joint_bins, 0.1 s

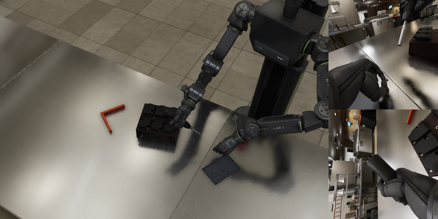R joints 37 4 -25 78 0 -33 150, 733 -47 225, 72 64 24, 62 -45 -65, 0, tips 30 55 86, 16 30 60, 4 28 60, -7 25 56, -18 25 53. L joints 74 39 -102 89 45 -29 84, 594 83 52, -1 -47 -88, -100 3 -1, 0, tips 15 -33 90, 16 -44 92, 5 -37 56, -8 -35 50, -18 -34 46. Torso joints 692. Base. Camera 1361 515 1326, -45 -46 -76, -71 71 0

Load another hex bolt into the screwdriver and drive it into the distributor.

129 128 128 129 129 127 128 0 128 128 128 128 128 128 128 128 128 128 128 128 128 128 128 123 129 135 133 117 121 147 0 128 128 128 128 128 128 128 128 128 128 128 128 128 128 128 126 128 128 128
